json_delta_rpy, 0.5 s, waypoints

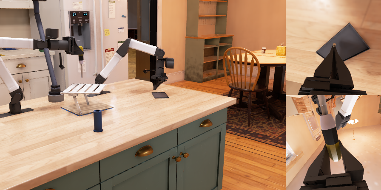R 196 76 320, 23 97 -8, -97 23 1, 27. L 376 543 49, 8 -15 -99, 13 98 -14, 1. Camera 1772 -1031 548, -67 70 -25, 72 69 0

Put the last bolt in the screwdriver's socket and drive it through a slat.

{"right": {"position": {"x": 40.4, "y": 70.5, "z": -19.8}, "rotation": {"roll": -0.3, "pitch": -0.5, "yaw": 12.3}, "grip": 0.24}, "left": {"position": {"x": -31.4, "y": -93.6, "z": 23.1}, "rotation": {"roll": -7.8, "pitch": 13.8, "yaw": 19.1}, "grip": 0.00}}
